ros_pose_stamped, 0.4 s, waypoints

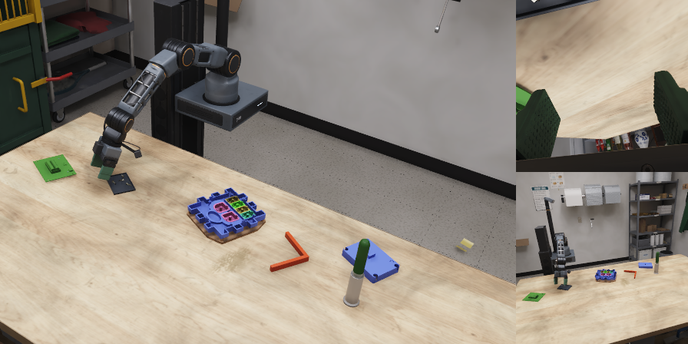R 20 -676 851, -17 -40 -90, 86 -51 7, 84. Base. Camera 1252 -1846 1964, -39 74 -55, 85 51 8
pose: {position: {x: 0.0203, y: -0.6760, z: 0.8512}, orientation: {x: 0.852, y: 0.474, z: -0.176, w: 0.139}}
gripper: {position: 0.0838}
base: {forward: 0.0000, left: 0.0000, turn_left: 0.000}

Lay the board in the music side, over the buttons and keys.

pose: {position: {x: -0.0141, y: -0.6900, z: 0.8534}, orientation: {x: 0.818, y: 0.522, z: -0.203, w: 0.134}}
base: {forward: 0.0001, left: 0.0000, turn_left: 0.000}
